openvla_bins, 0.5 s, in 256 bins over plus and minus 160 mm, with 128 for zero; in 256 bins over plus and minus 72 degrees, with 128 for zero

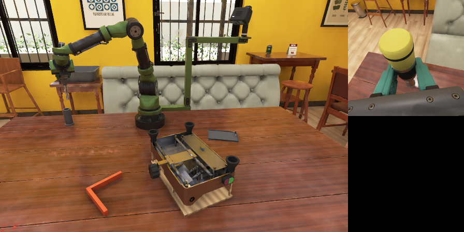R -549 -202 1027, -43 21 88, 86 -20 47, 38. Camera 535, 1 -91 -42

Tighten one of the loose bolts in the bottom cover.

187 101 66 128 99 115 75
